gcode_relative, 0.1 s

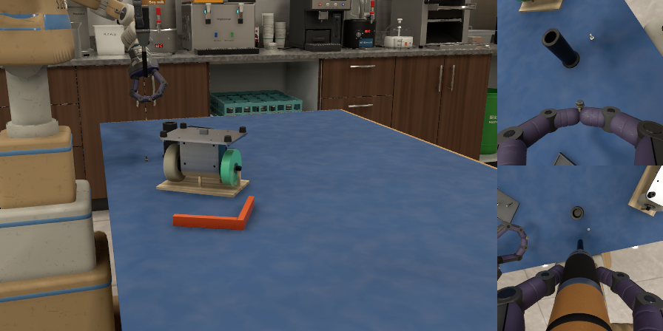R 295 -52 1118, 0 0 -100, -26 -96 0, 30, tips 0 -24 146, 0 23 146. L 324 99 891, 10 -63 -77, -91 25 -32, 0, tips 0 7 130, 0 -7 130. Base. Camera 155 -1482 1139, 27 92 -27, 96 -28 0

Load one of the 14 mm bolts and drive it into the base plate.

T1 G91 G1 X0.0 Y0.0 Z0.0 A0.0 B0.0 C0.0 S15.2
T2 G91 G1 X-2.8 Y-19.4 Z4.6 A-6.3 B2.3 C2.2 S0.0
